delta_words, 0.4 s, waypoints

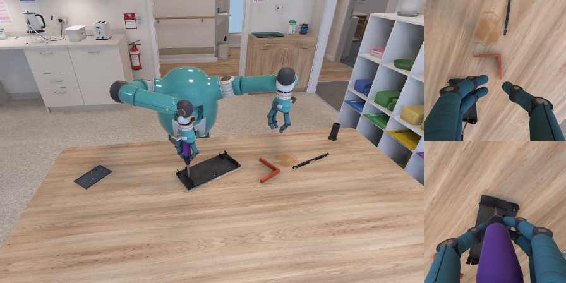R -108 671 901, 0 100 2, -79 -1 61, 24, tips 0 -20 144, 12 21 146, -12 20 145. L 293 563 970, 0 100 0, 53 0 -85, 24, tips 0 21 145, 12 -20 147, -12 -20 147. Base. Camera 1586, 0 55 84, 100 0 0

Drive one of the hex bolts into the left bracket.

R down 5 away 1 tipaway 0 close 15t500526488i500476491m500478490 L right 0 open 1t500501500i500500500m500499500 B500500500
